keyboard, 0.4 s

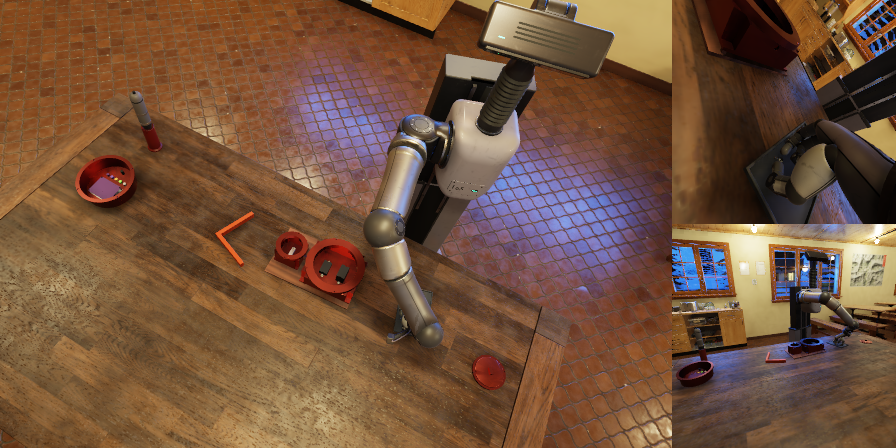R 307 1164 401, 0 100 -1, -4 1 100, 5, tips 14 26 91, 15 51 92, 5 36 62, -8 34 56. Base. Camera 1168, 9 85 52, 100 -10 0

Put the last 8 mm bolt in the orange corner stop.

> a1 f4
